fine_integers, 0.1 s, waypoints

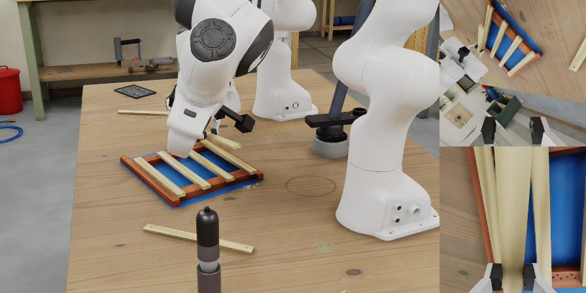R 348 -20 87, -12 16 -98, 96 25 -8, 21. L 438 332 258, 0 -70 -71, 50 62 -61, 36. Camera 587 1299 625, -18 -90 -40, -98 21 -2
34791,-1968,8676,-18069,-23211,-801,2062,43808,33175,25826,7064,26414,-10870,3561

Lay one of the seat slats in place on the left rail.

34228,-2096,6399,-17686,-25733,-105,50,43856,33113,25831,7078,26304,-10938,3561
